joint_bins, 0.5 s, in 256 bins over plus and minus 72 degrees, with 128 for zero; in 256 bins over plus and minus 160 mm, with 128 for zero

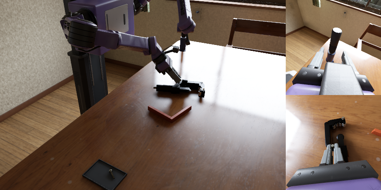R joints 106 44 61 123 -116 -57 -90, 511 -75 60, 57 28 -77, 41 -91 -3, 11. L joints 136 30 26 118 -20 -142 -135, 362 371 154, -35 84 -40, 92 39 0, 59. Torso joints 642. Camera 880 -1028 600, -43 73 -53, 87 50 -1

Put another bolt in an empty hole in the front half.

134 120 127 118 160 126 111 23 128 128 128 128 128 128 128 161 128
